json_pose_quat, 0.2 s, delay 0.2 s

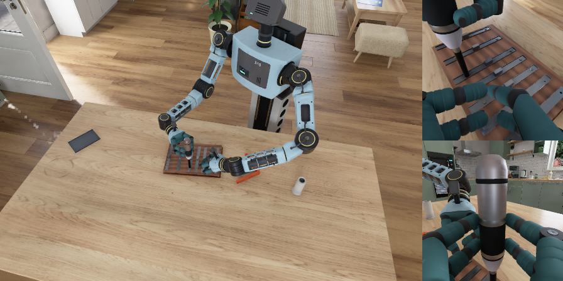R 569 26 161, 16 99 0, 99 -16 1, 26, tips 19 -21 130, 19 21 131, -19 21 131, -19 -21 130. L 512 85 78, 7 -81 -58, -100 -9 0, 0, tips 1 0 132, 19 -13 105, -19 -13 106, -19 13 106. Base. Camera 1017 663 1166, -44 -46 -77, -72 69 -1
{"right": {"position": [0.569, 0.026, 0.161], "rotation": [0.456, -0.537, -0.461, -0.539], "gripper": 0.026, "thumb": [0.019, -0.021, 0.130], "index": [0.019, 0.021, 0.131], "middle": [-0.019, 0.021, 0.131], "ring": [-0.019, -0.021, 0.130]}, "left": {"position": [0.512, 0.085, 0.078], "rotation": [0.311, 0.656, -0.598, 0.340], "gripper": 0.000, "thumb": [0.001, 0.000, 0.132], "index": [0.019, -0.013, 0.105], "middle": [-0.019, -0.013, 0.106], "ring": [-0.019, 0.013, 0.106]}, "base": [0.000, 0.000, 0.000]}

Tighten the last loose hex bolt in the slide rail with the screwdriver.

{"right": {"position": [0.569, 0.026, 0.157], "rotation": [0.456, -0.539, -0.461, -0.538], "gripper": 0.011, "thumb": [0.019, -0.003, 0.123], "index": [0.017, -0.011, 0.114], "middle": [-0.021, -0.012, 0.114], "ring": [-0.021, 0.010, 0.114]}}
